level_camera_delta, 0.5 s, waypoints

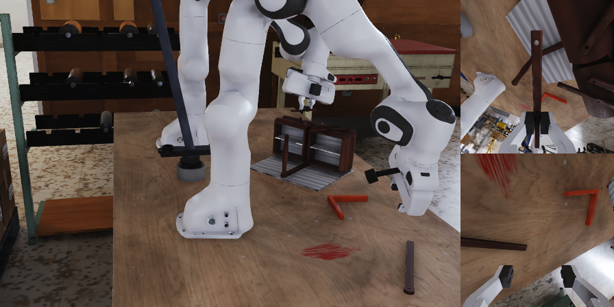R 452 520 1136, -7 92 39, -1 -39 92, 60. L 281 430 1676, -19 91 -37, 90 31 31, 8. Camera 674, 1 34 94, 100 -3 0

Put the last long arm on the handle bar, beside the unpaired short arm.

R520563419455507494500 L467534585537532473492
